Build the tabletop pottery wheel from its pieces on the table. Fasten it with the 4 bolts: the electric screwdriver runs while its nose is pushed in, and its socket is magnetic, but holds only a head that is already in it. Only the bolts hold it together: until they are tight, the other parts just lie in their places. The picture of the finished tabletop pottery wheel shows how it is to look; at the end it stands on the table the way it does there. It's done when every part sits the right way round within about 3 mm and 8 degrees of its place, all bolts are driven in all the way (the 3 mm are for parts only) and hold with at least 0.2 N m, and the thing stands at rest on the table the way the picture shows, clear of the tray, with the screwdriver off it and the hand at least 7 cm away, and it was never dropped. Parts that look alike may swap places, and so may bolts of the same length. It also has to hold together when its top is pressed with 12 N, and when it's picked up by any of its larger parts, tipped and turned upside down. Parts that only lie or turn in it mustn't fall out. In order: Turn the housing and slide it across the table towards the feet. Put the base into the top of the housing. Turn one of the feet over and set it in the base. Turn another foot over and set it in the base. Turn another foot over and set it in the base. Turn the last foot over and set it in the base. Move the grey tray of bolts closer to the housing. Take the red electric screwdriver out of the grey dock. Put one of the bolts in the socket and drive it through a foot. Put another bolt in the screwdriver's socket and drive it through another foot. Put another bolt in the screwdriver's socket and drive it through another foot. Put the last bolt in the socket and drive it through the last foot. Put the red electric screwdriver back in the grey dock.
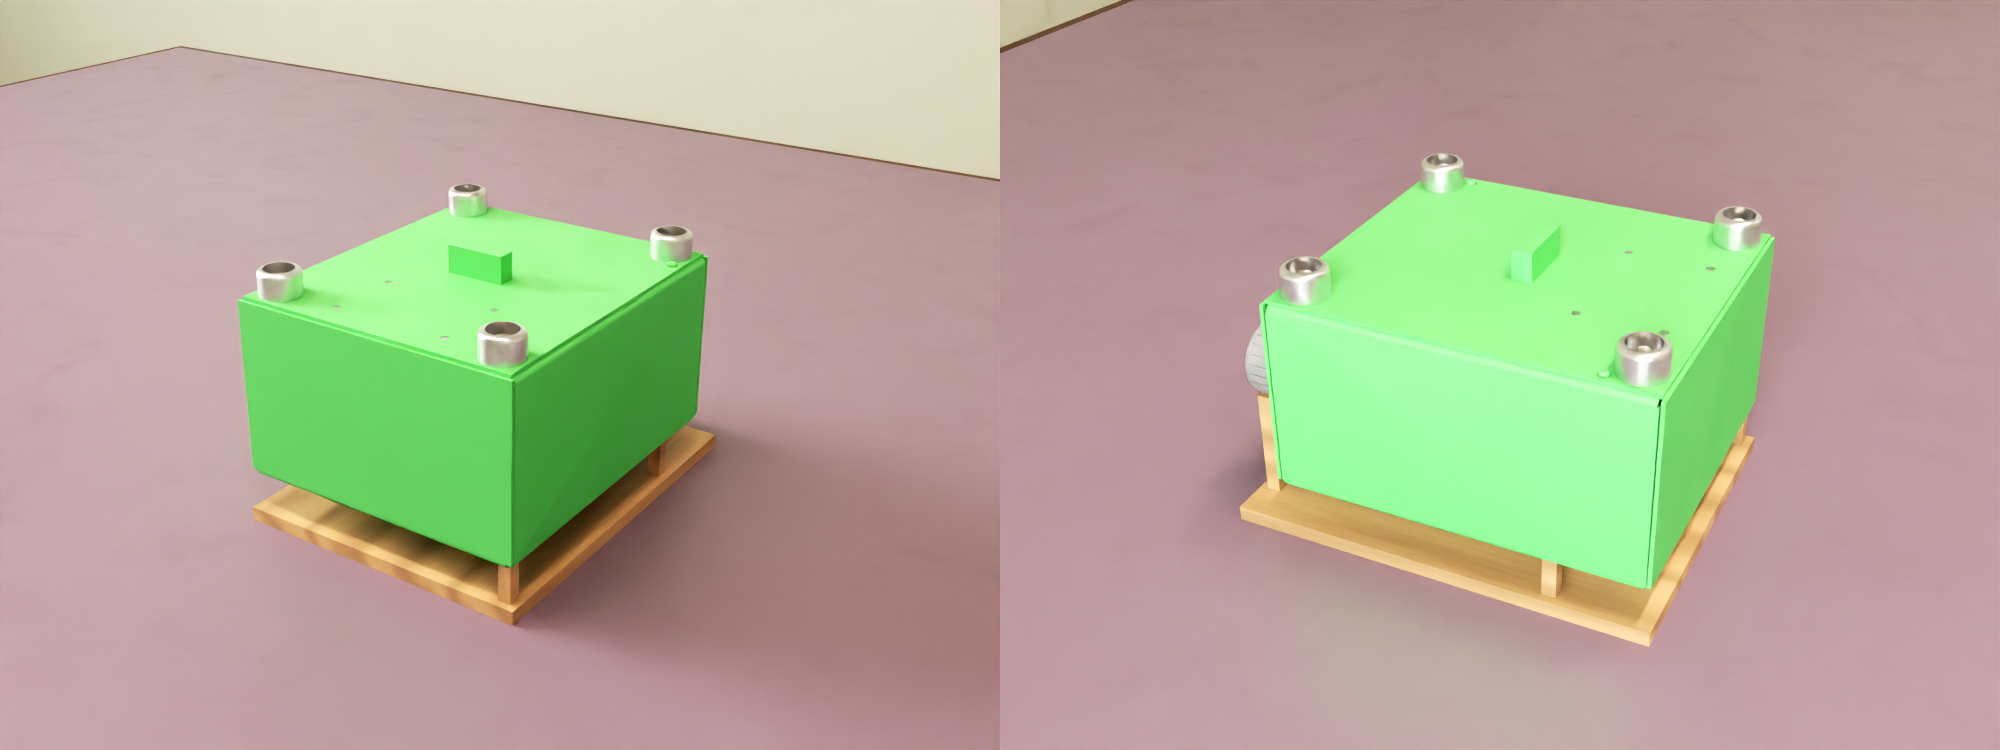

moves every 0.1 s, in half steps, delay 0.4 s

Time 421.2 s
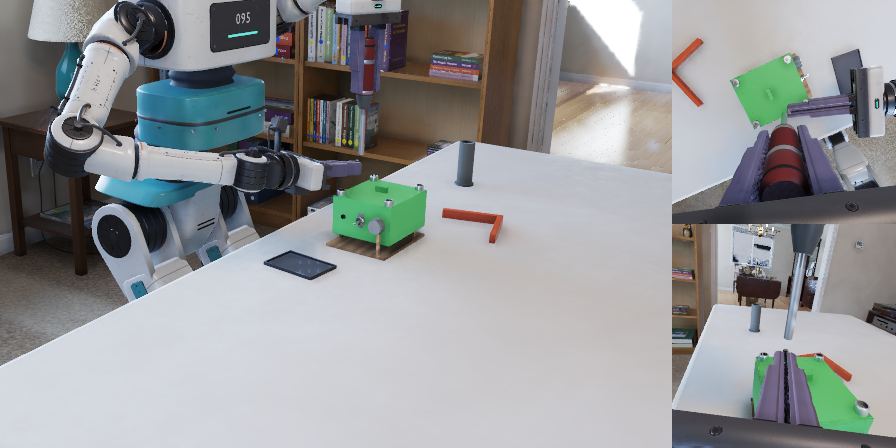C519 R510609661573516567567503426002e393584593 L516573660501600503426503433034e523510735

L497502500
L499502501
hold
L500500500
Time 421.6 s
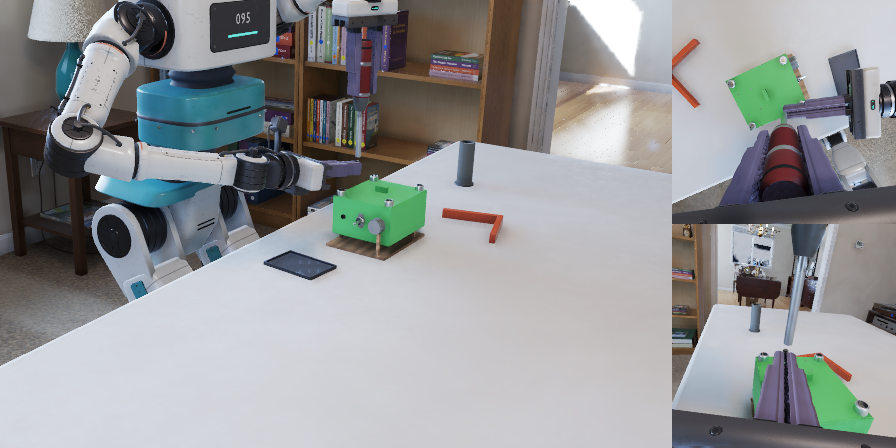C519 R510609661573516567567503426002e393584593 L514574659501600503426503433034e523510733

L500502500
L500502500
L500502500
L500502500
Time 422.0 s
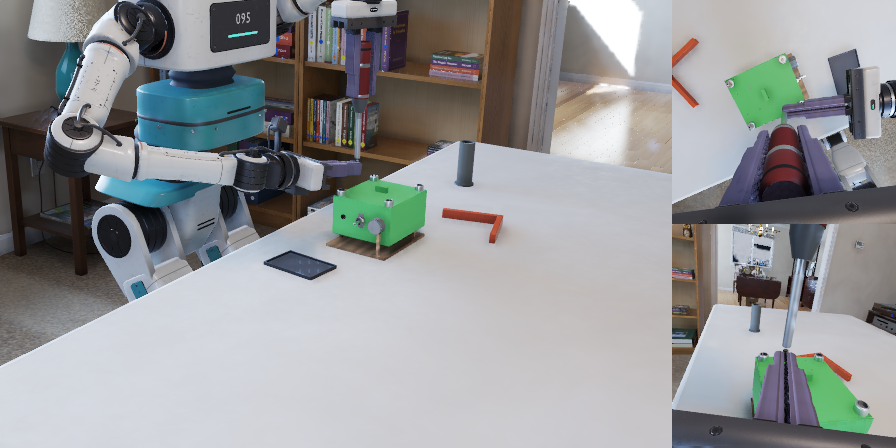C519 R510609661573516567567503426002e393584593 L514574659501600503426502433034e523511733

hold
L500500500
L500500500
L500502500
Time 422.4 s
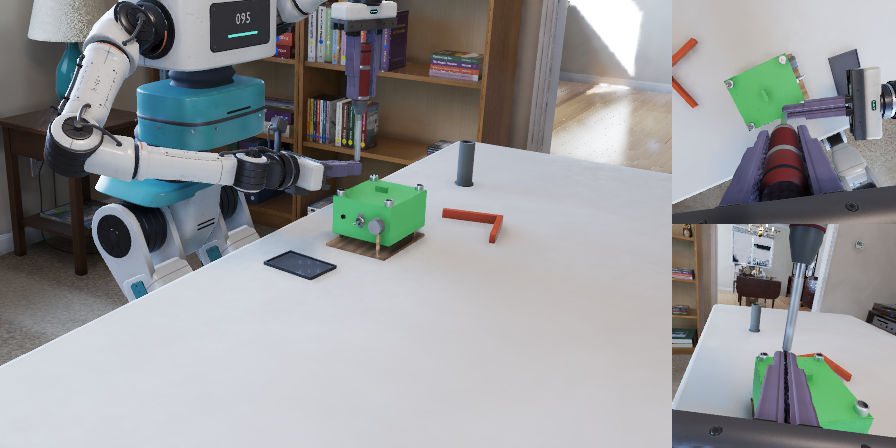C519 R510609661573516567567503426002e393584593 L514575659501600503426502433034e523511733

L500502500
L500502500
hold
L499502499
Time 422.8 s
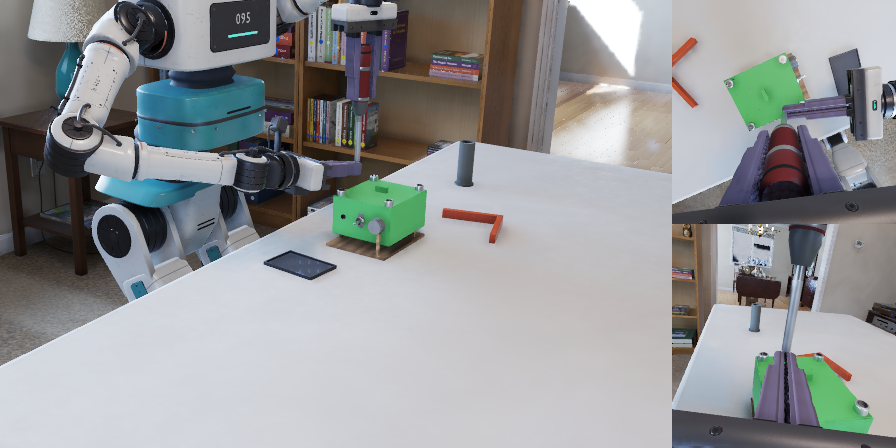C519 R510609661573516567567503426002e393584593 L514576659501600503426503433034e523511733

L499502499
L499504501
L500504500
L501504501
L500504500
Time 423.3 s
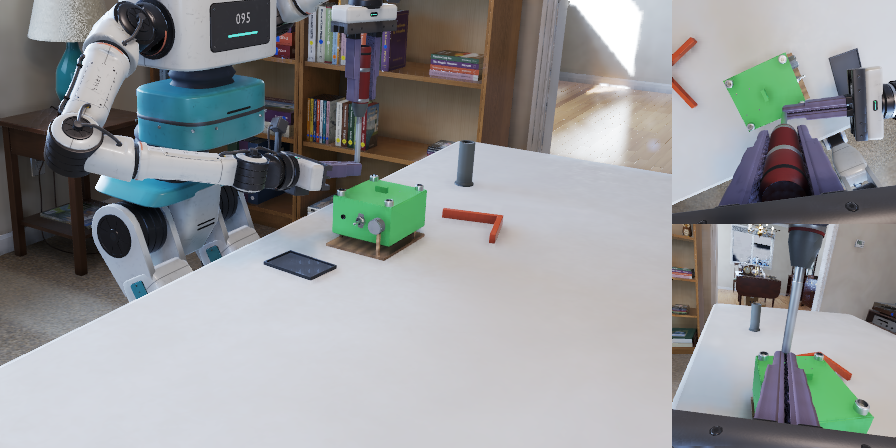C519 R510609661573517567567503426002e393584592 L514576659501600503426503433034e523511733

L500504500
hold
hold
L500500500
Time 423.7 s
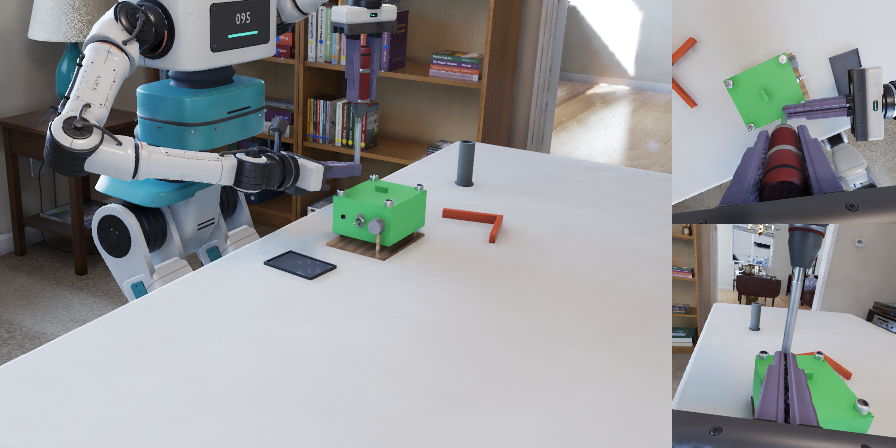C519 R510609661573517567567503426002e393584592 L514577659500600503426502433034e524512733

L500498500
L499496501
hold
hold
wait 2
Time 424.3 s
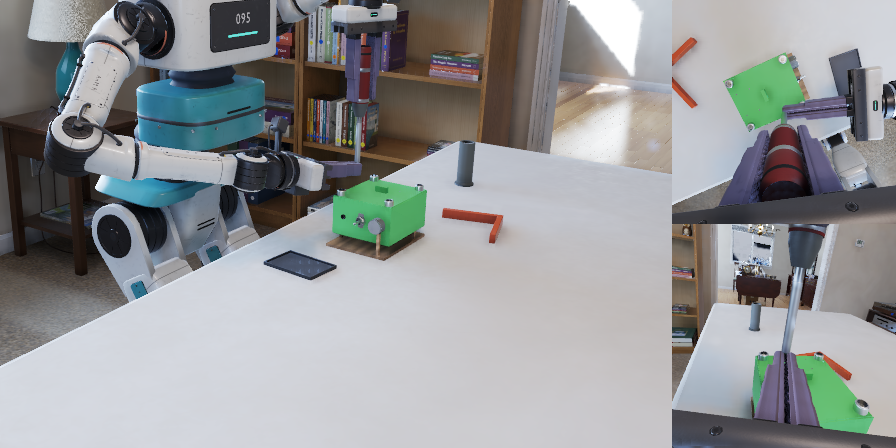C519 R510609661573517567567503426002e393584592 L514576659501600503426503433034e523511733

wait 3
L500498500
hold
L500500500
L500504500
L501506501
L501506501
L501506501
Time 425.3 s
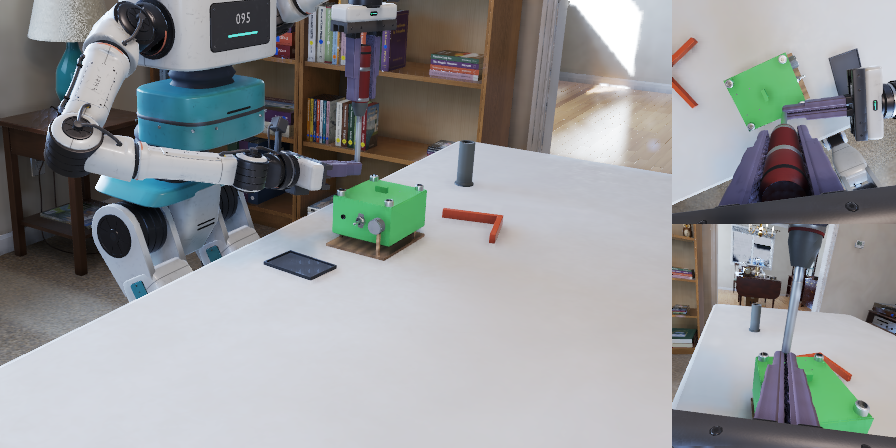C519 R510609661573516567567503426002e393584593 L514576659501600503426502433034e524511733

L499506501
hold
L497504500
L497504497
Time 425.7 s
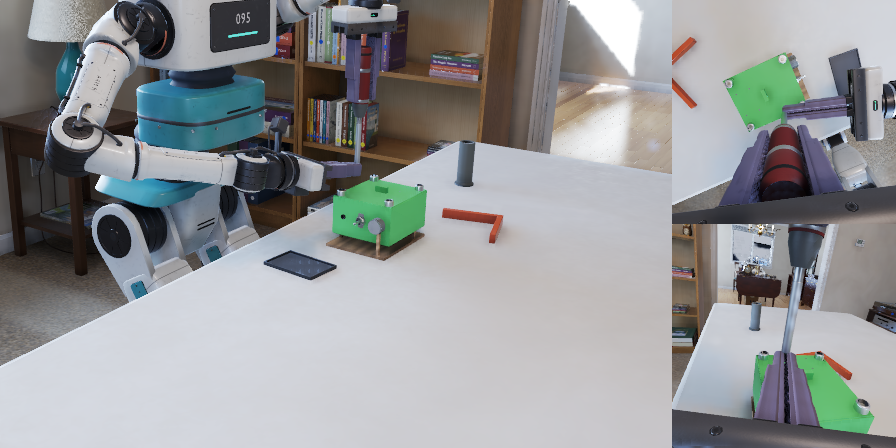C519 R510609661573517567567503426002e393584592 L514577659500600503426502433034e524512734

L499504496
L500504497
L501504499
L501504501
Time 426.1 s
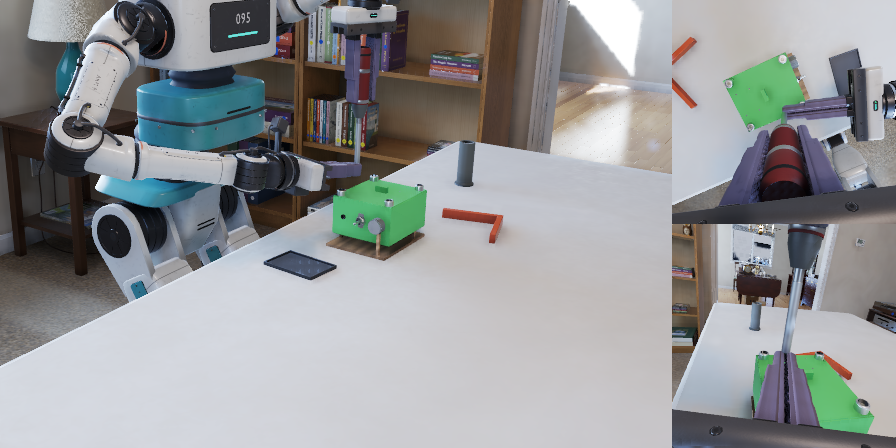C519 R510609661573517567567503426002e393584592 L514577659501600503426503433034e524512733

Le500496506
hold
L500504500
L499504499
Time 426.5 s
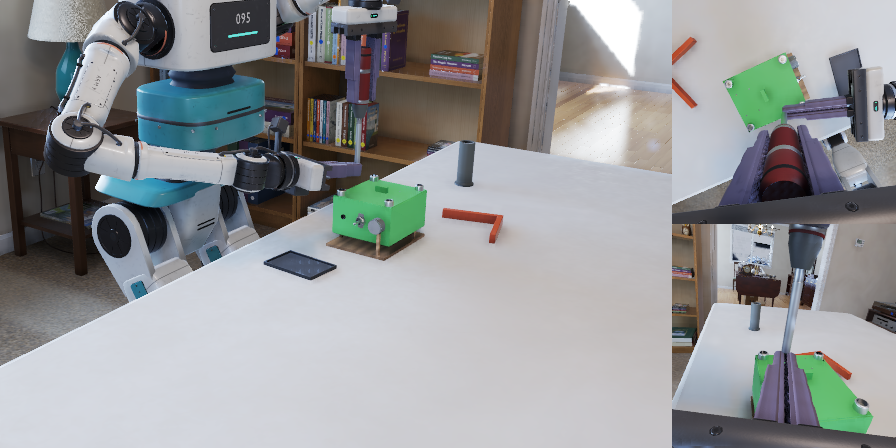C519 R510609661573517567567503426002e393584592 L514577659500600503426503433034e523512733

L499500499
L497496497
L497496497
L499498499
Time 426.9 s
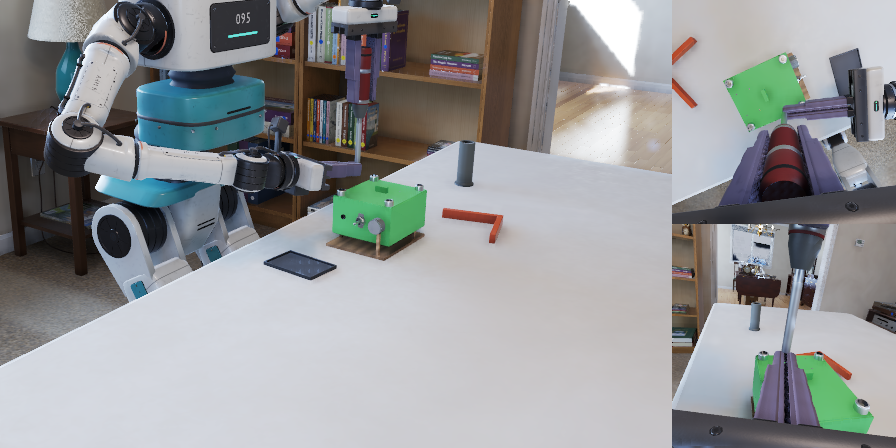C519 R510609661573517567567503426002e393584592 L514577659500600503426503433034e523511733

L499498499
hold
hold
hold
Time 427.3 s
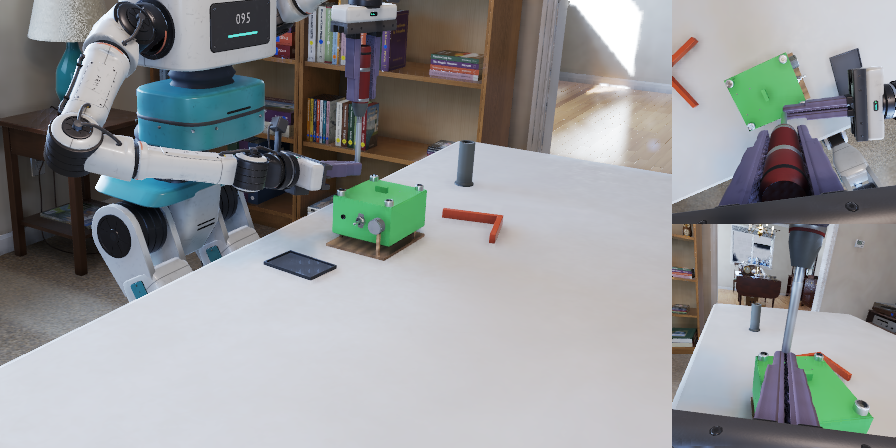C519 R510609661573516567567503426002e393584592 L514576659501600504426503433034e523511733

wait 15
R499500501500500500514
R499500501500500500512
R501500501
R501500501
hold
R494500494
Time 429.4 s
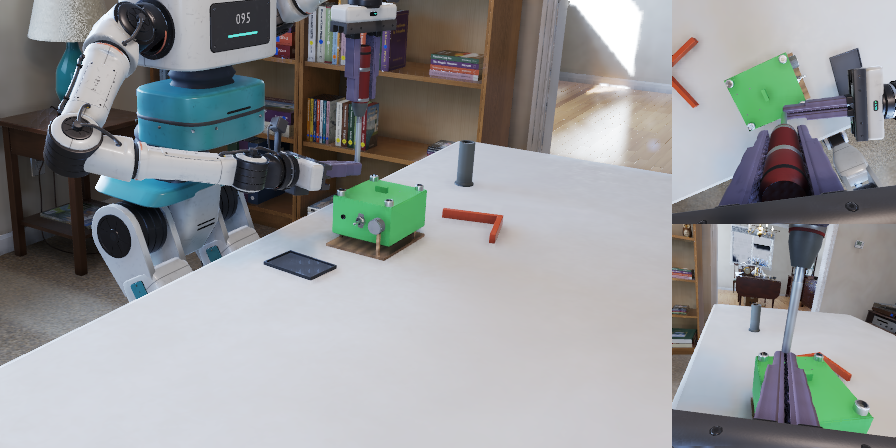C519 R510609661573516567567503426002e392584593 L514576659501600504426503433034e523511733

R488500490 L500498500
R481498483499500501500 L497502497
R472494474497500503500 L492506494
R467494462493500507500 L486510486
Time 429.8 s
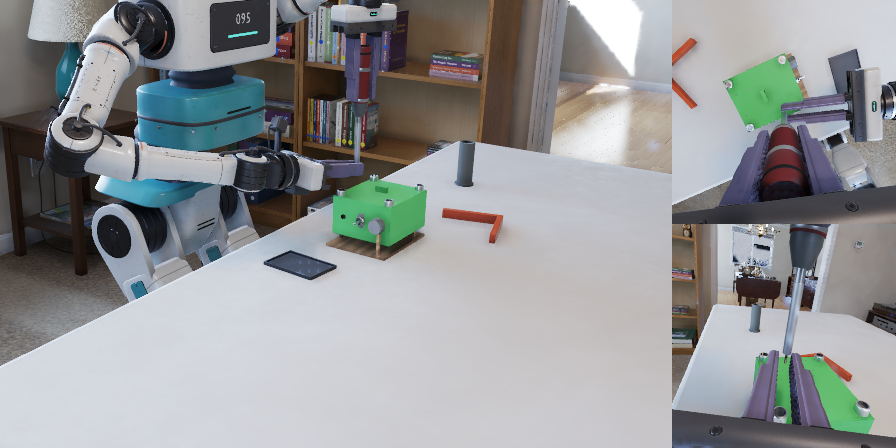C519 R510609661573516567567503426014e392584593 L514576659501600503426502433034e523511733

R462496454486500514500 L481514480
R460502447478498524500 L479518475
R459506442470498532500 L479518475
R458510435464498537500 L485514481
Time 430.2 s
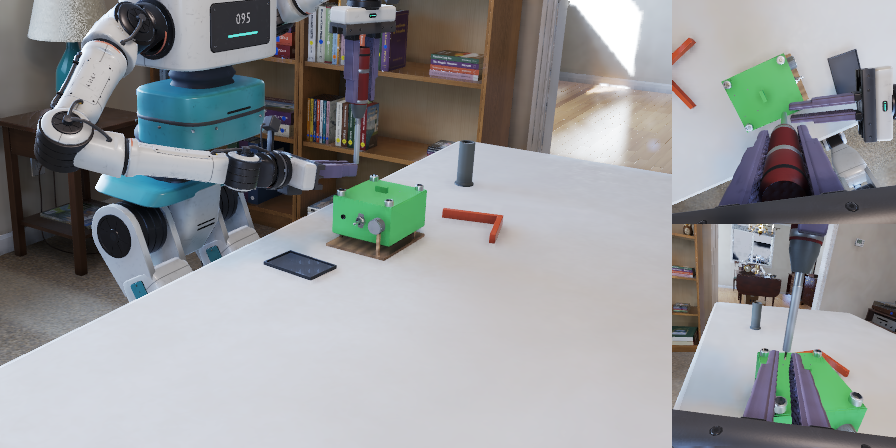C519 R506608657573518566567503426014e388581592 L513577658501600503426502433034e523511732

R452514430462500542500 L488508487
R451518428461500543500 L493502493
R452520427459500544500
R452518424459500544500
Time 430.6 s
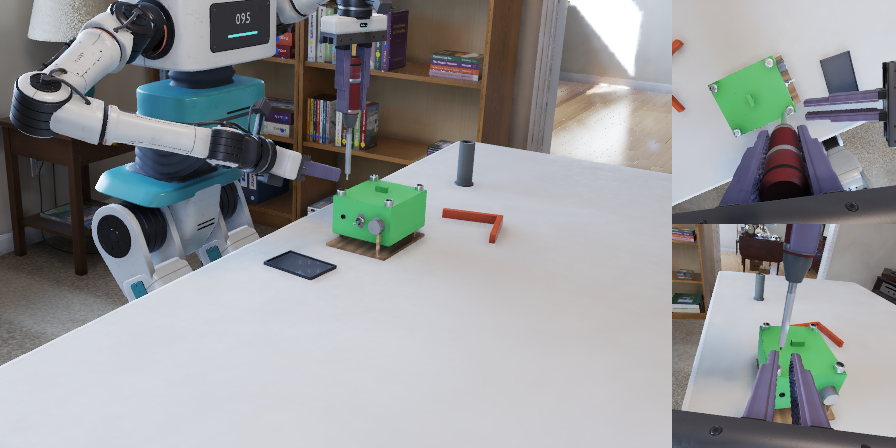C519 R497608646567540562567502426014e382564586 L509581653501600503426503433034e521513727

R454512422459498544500
R451510422459498544500 L500498500
R450510424461498543500
R455508430464498540500
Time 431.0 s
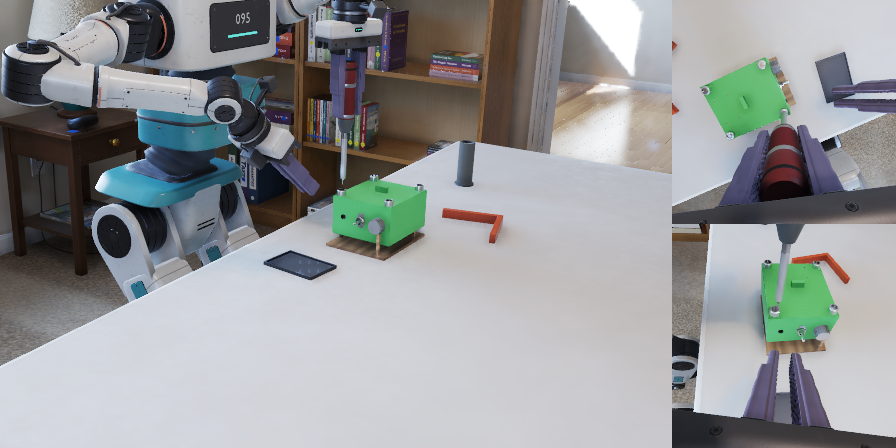C519 R487611630549575545567501425014e381554585 L507583651501600503426503433034e520514725

R462506440468498536500
R473506457477498528500
R482506476487498518500
R489502488493500510500
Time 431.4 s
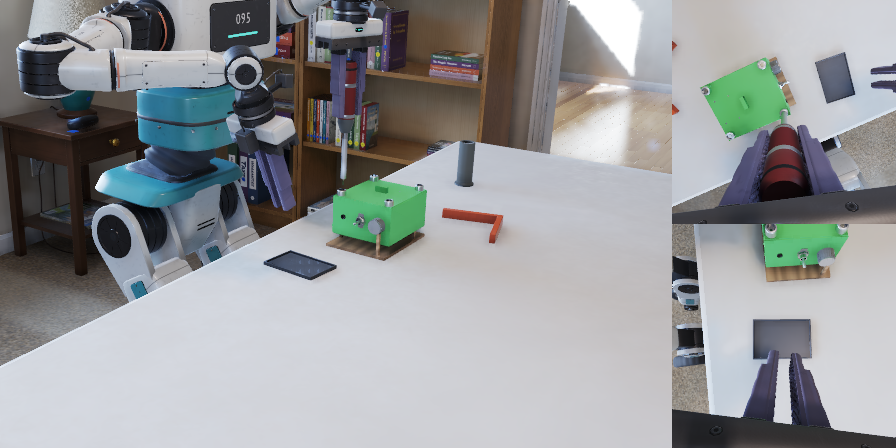C519 R475614611517597515567500426014e391551583 L507583651501600503426502433034e520514725

hold
hold
hold
hold
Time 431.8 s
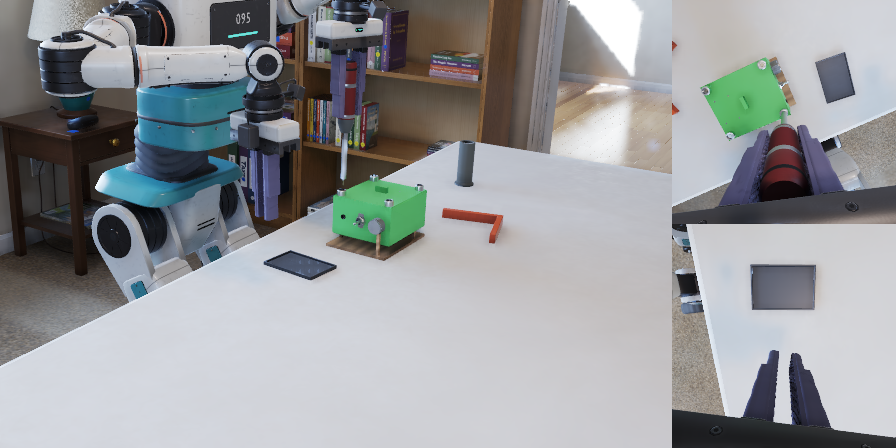C519 R470615602499600500567501426014e397550583 L507583651501600503426502433034e520514725

hold
hold
hold
hold
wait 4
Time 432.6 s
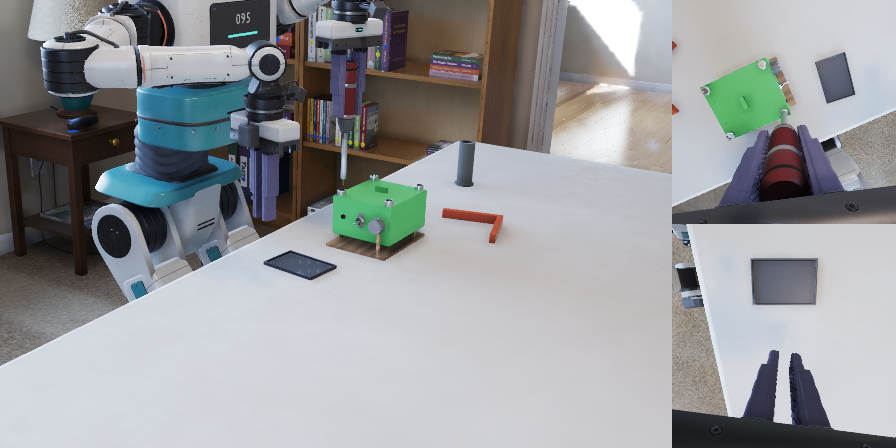C519 R470615602498600499567501426014e397550583 L507583651501600503426502433034e520514725

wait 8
L500500500
L499500501
L498502504
L498502504
L498504504
L499506501
L499508501
L499506501
